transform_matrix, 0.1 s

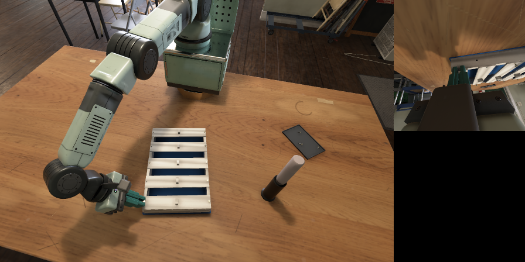R 619 -36 51, -16 53 -83, -96 -29 0, 6. Camera 777 154 651, -61 -11 -79, -22 97 4
matrix: 0.244 -0.956 -0.163 0.619 -0.795 -0.293 0.531 -0.036 -0.556 0.000 -0.831 0.051; gripper: 0.006

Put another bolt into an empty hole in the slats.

matrix: 0.244 -0.956 -0.162 0.619 -0.795 -0.293 0.531 -0.036 -0.555 -0.001 -0.832 0.051; gripper: 0.021
